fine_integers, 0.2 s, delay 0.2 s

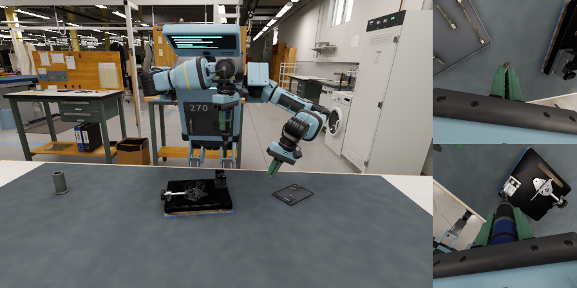R 468 100 1037, 1 0 -100, 86 -51 0, 31. L 461 288 841, 4 -40 -92, 3 -92 40, 4. Base. Camera 1337 122 1271, -94 -6 -33, -7 100 1
46750,9972,103655,27246,15617,83,3135,46141,28762,84105,27305,532,513,367,0,0,0

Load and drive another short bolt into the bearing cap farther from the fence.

42051,12485,102270,27255,15625,-9,21,44685,24432,85032,23976,-4840,2764,0,-13,5,1
